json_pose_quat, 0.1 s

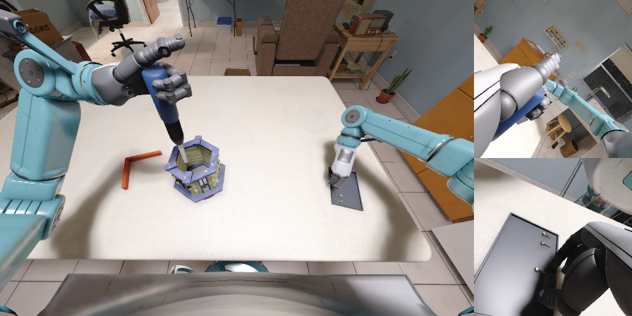R 427 -351 10, -8 -13 -99, -86 51 0, 4, tips 17 33 106, 18 61 108, 6 43 74. L 357 90 390, -73 -68 1, -68 73 7, 0, tips 66 -95 80, 22 -48 81, 5 -47 80. Base. Head 0 55. Camera 168 0 523, 57 0 -82, 0 -100 0
{"right": {"position": [0.427, -0.351, 0.010], "rotation": [0.069, 0.493, -0.866, 0.038], "gripper": 0.004, "thumb": [0.017, 0.033, 0.106], "index": [0.018, 0.061, 0.108], "middle": [0.006, 0.043, 0.074]}, "left": {"position": [0.357, 0.090, 0.390], "rotation": [0.669, 0.281, -0.647, 0.234], "gripper": 0.000, "thumb": [0.066, -0.095, 0.080], "index": [0.022, -0.048, 0.081], "middle": [0.005, -0.047, 0.080]}, "base": [0.000, 0.000, 0.000], "head": [0.002, 0.961]}

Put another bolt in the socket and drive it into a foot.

{"right": {"position": [0.424, -0.355, 0.010], "middle": [0.006, 0.044, 0.074]}, "left": {"position": [0.356, 0.090, 0.390], "rotation": [0.667, 0.282, -0.649, 0.233], "thumb": [0.064, -0.096, 0.080], "index": [0.022, -0.048, 0.077], "middle": [0.005, -0.046, 0.076]}}
